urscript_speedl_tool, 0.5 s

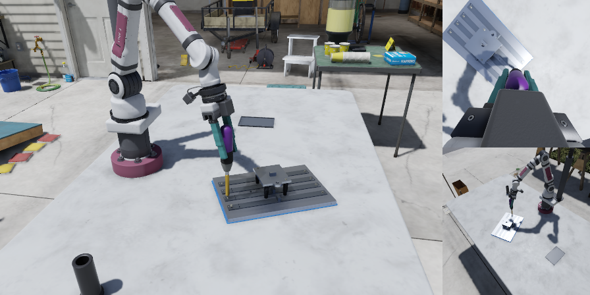R 7 426 796, 22 96 -16, -60 0 -80, 33. Camera 1355, -1 46 89, 100 3 0

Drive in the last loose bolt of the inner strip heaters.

speedl(in_tool([-0.002, 0.001, 0.012, 0.00, 0.00, 0.00]), a=5)
rq_move(180)
